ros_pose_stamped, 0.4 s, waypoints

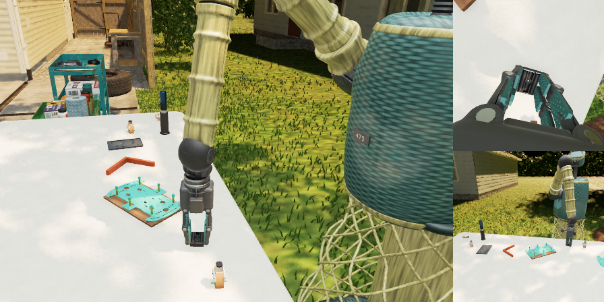R 601 -63 42, 0 0 -100, -97 26 0, 34. Base. Camera 750 661 599, -27 -88 -40, -96 28 3
pose: {position: {x: 0.6006, y: -0.0630, z: 0.0422}, orientation: {x: -0.609, y: 0.793, z: 0.000, w: 0.000}}
gripper: {position: 0.0341}
base: {forward: 0.0000, left: 0.0000, turn_left: 0.000}

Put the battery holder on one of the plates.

pose: {position: {x: 0.6255, y: -0.1101, z: 0.0877}, orientation: {x: -0.555, y: 0.832, z: -0.001, w: 0.001}}
gripper: {position: 0.0239}
